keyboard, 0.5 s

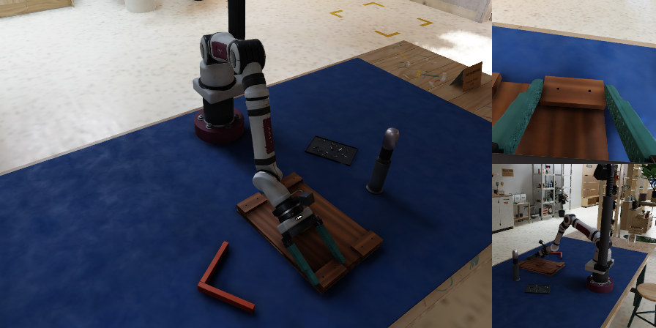R 186 710 472, 54 49 -69, -79 0 -61, 75. Camera 741, 0 65 76, 100 -1 0

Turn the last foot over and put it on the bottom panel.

> f3 z5
